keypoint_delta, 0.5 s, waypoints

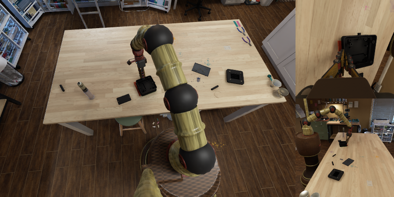R -36 905 604, 12 96 -27, 37 -30 -88, 2. Base. Camera 968, 0 91 42, 100 0 0

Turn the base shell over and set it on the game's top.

R497501501494505516507494484 B500500500
